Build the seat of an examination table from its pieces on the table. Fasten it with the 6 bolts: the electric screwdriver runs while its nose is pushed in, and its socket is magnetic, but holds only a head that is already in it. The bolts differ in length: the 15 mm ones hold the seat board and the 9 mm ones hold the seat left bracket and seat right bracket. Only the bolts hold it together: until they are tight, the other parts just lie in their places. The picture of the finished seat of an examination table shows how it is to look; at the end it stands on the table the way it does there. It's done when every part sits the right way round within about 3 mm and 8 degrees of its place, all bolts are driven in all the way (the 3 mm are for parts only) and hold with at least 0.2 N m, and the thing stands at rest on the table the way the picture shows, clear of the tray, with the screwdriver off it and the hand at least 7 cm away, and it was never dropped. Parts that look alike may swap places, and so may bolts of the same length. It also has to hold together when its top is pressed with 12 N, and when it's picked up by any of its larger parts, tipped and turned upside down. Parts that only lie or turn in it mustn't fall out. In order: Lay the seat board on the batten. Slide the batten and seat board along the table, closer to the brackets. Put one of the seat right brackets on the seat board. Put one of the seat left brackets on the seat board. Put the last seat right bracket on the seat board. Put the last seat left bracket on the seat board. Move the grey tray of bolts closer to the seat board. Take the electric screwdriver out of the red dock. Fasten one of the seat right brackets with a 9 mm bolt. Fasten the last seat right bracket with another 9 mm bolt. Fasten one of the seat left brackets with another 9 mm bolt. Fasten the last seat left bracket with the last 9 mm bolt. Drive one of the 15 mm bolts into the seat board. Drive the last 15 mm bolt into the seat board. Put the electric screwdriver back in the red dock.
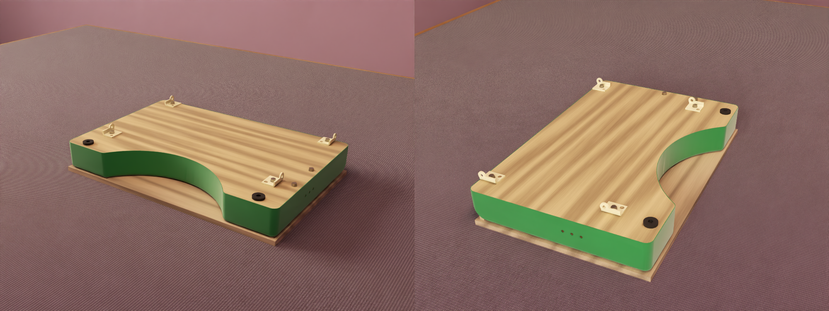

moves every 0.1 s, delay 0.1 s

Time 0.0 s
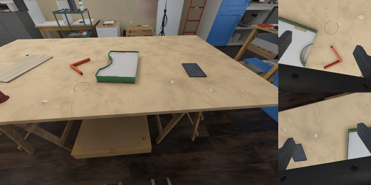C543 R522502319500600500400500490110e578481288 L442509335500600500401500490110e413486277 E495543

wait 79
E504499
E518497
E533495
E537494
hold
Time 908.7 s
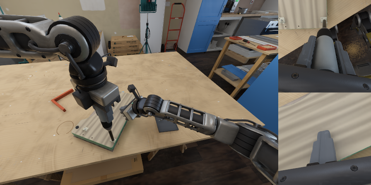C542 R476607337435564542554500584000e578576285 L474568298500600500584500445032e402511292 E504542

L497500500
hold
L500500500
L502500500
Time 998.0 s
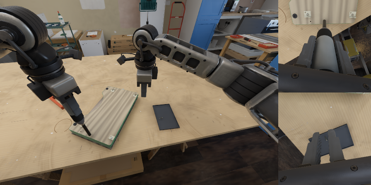C542 R504577333500600500504500600014e566540302 L450565301502600500584499445032e383527276 E504542

hold
hold
hold
hold
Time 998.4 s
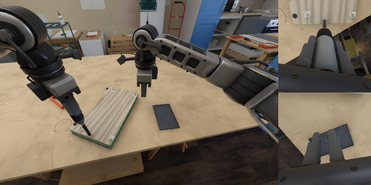C542 R504577333500600500504500600014e566540302 L450565301502600500584499445032e383527276 E504542

L499500501
hold
hold
L499500500
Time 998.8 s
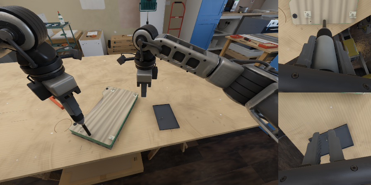C542 R504577333500600500504500600014e566540302 L450565302502600500584498445032e383527276 E504542

hold
L497500501
L497500502
hold
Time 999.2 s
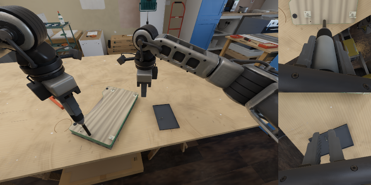C542 R504577333500600500504500600014e566540303 L450565301502600500584498445032e383527276 E504542

hold
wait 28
L498502501
L498504501
hold
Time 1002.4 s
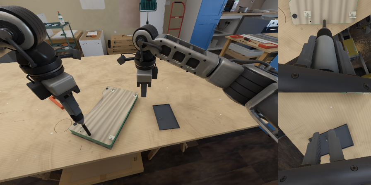C542 R504577333500600500504500600014e566540303 L449565302503600499584497445032e383527275 E504542

hold
L497500501
L498498501
hold
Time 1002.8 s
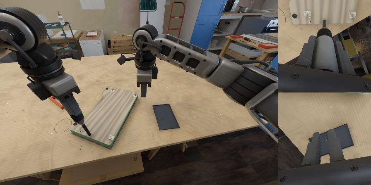C542 R504577333500600500504500600014e566540303 L449565302503600499584497446032e383527275 E504542

L498499501
hold
hold
hold
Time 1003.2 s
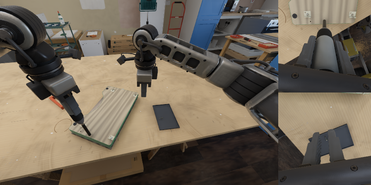C542 R504577333500600500504500600014e566540302 L449565302503600499584497445032e383527275 E504542

hold
hold
hold
L499500500
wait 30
L499502501
L499505500
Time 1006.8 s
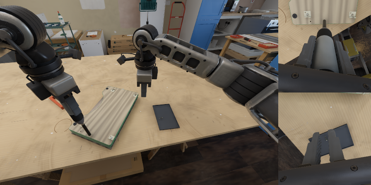C542 R504577333500600500504500600014e566540303 L450565302502600500584498445032e383527275 E504542

L499506500
hold
L498502501
L498499501
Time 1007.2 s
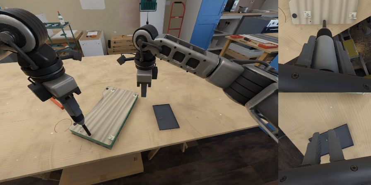C542 R504577333500600500504500600014e566540303 L450566302502600500585498447032e383527276 E504542

L498499501
hold
hold
hold
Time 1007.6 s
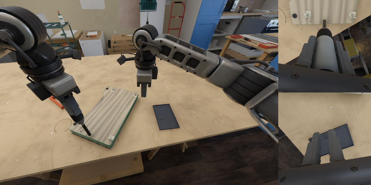C542 R504577333500600500504500600014e566540303 L449565302502600500584498446032e383527275 E504542

hold
hold
hold
hold
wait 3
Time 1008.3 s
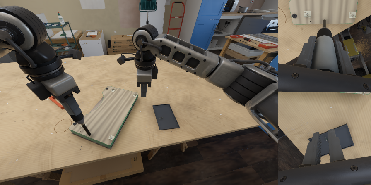C542 R504577333500600500504500600014e566540303 L449565302502600500584498445032e383527276 E504542

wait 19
L499503500
L499504500
hold
hold
L498500501
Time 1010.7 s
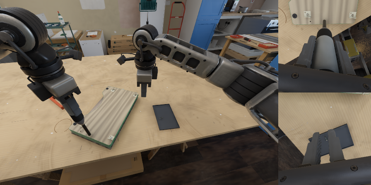C542 R504577333500600500504500600014e566540303 L450565302502600500584499445032e383527276 E504542

L499499501
hold
L499500500
hold
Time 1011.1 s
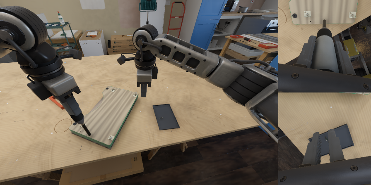C542 R504577333500600500504500600014e566540303 L450565302502600500584498445032e383527276 E504542

hold
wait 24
L499504501
L499505501
hold
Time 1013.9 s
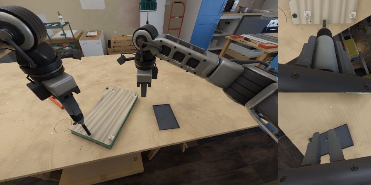C542 R504577333500600500504500600014e566540303 L449565302502600500584498445032e383527276 E504542

L499502501
L499499500
L499498500
hold
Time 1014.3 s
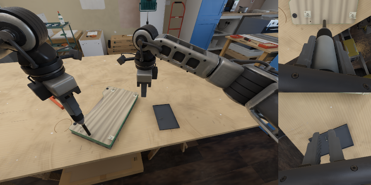C542 R504577333500600500504500600014e566540303 L449565302502600500584498446032e383527276 E504542

hold
hold
hold
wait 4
L499500501
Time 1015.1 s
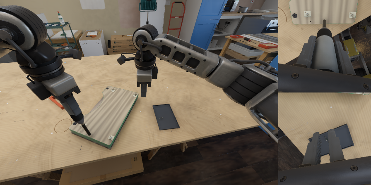C542 R504577333500600500504500600014e566540303 L449565302502600500584498446032e383527276 E504542

hold
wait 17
L499502500
L498504501
L498505501
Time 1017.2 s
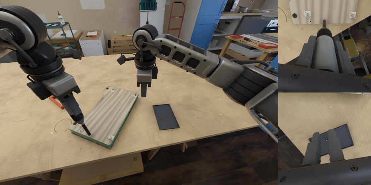C542 R504577333500600500504500600014e566540303 L449565302502600500584498445032e383527276 E504542

hold
L499501501
L499498501
hold
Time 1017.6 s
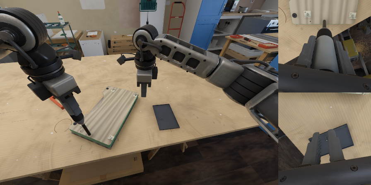C542 R504577333500600500504500600014e566540303 L449565302502600500584498446032e383527276 E504542

hold
hold
hold
hold
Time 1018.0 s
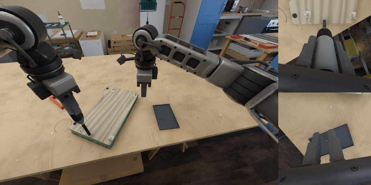C542 R504577333500600500504500600014e566540303 L449565302502600500584498446032e383527276 E504542

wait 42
L499500500
L500498499
L502494498
L502485498
R500500500500501500500 L501477499
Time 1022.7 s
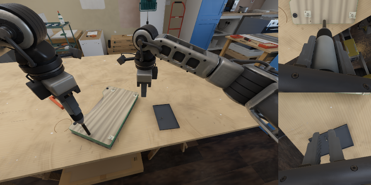C542 R504577333500600500504500600014e566540302 L450562301501600501584500445032e384526277 E504542

R501502500500507500500e504493500 L500472500
R503504499500515500503e509487500 L499470501e503485503
R507506498500525500500 L500473500
R508508498500532500500 L501480500e501485499
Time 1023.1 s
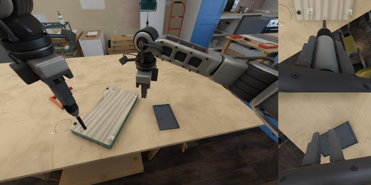C542 R505579333500600500520500598014e568538302 L450552302501600501584500446032e385523278 E504542

R509509498500535500500 L500490500
R509508498500536500503 L500496500
R509508497500536500495
R509509497500536500500
